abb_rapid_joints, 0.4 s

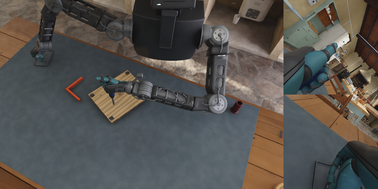R joints 33 116 -115 87 -140 19 -39, -38 -846 23, -1 -3 -100, -31 -95 3, 0, tips 18 39 105, 20 52 107, 7 43 67, -10 41 60. L joints 54 9 -78 109 68 -12 80, 272 -290 343, -66 -75 5, -75 66 -4, 0, tips 65 -96 79, 22 -33 67, 5 -34 70, -11 -31 67. Torso joints 310. Base. Camera 896 -21 1172, -54 -6 -84, -12 99 0
T_ROB_R: MoveAbsJ [32.6,116.3,-115.1,87.2,-140.3,18.7,-38.7], vmax, fine, tool0;
T_ROB_R: g_MoveTo 0.0;
T_ROB_R: Set_thumb [17.8,38.7,105.5];
T_ROB_R: Set_index [19.6,51.8,107.1];
T_ROB_R: Set_middle [6.6,43.5,67.0];
T_ROB_R: Set_ring [-10.2,41.5,59.7];
T_ROB_L: MoveAbsJ [54.4,8.9,-78.3,109.1,67.8,-11.6,80.0], vmax, fine, tool0;
T_ROB_L: g_MoveTo 0.0;
T_ROB_L: Set_thumb [64.6,-96.0,79.4];
T_ROB_L: Set_index [22.1,-32.7,66.7];
T_ROB_L: Set_middle [4.8,-33.9,70.1];
T_ROB_L: Set_ring [-11.0,-30.9,67.3];
Set_torso [310.1];
Set_base [0.0,0.0,0.0];

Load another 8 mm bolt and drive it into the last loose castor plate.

T_ROB_R: MoveAbsJ [28.2,118.8,-103.1,98.9,-122.1,34.1,-41.9], vmax, fine, tool0;
T_ROB_R: Set_thumb [18.0,39.9,104.9];
T_ROB_R: Set_index [19.9,50.0,106.0];
T_ROB_R: Set_middle [6.6,43.5,66.9];
T_ROB_R: Set_ring [-10.2,41.2,60.4];
T_ROB_L: MoveAbsJ [54.6,9.0,-78.6,108.9,68.0,-11.4,79.7], vmax, fine, tool0;
T_ROB_L: Set_thumb [64.5,-96.1,79.3];
T_ROB_L: Set_index [22.1,-34.9,62.2];
T_ROB_L: Set_middle [4.9,-37.6,65.2];
T_ROB_L: Set_ring [-11.2,-32.9,63.4];
Set_torso [313.3];
Set_base [-0.2,0.1,0.0];
